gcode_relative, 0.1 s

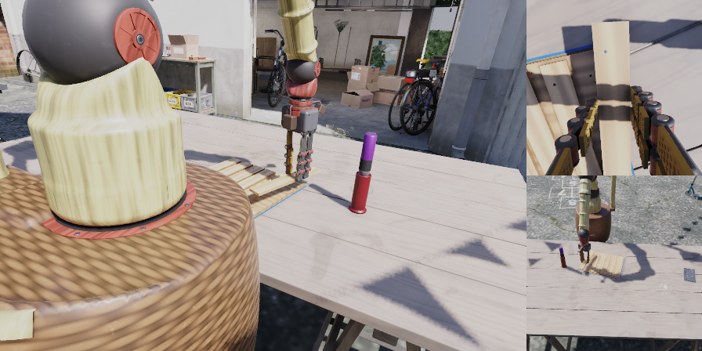R 590 -24 78, 1 -1 -100, -36 -93 1, 37. Base. Camera -210 -321 437, 82 41 -41, 46 -89 4

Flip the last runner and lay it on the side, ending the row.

G91 G1 X-6.5 Y6.2 Z-6.5 A0.1 B0.0 C2.5 S31.0
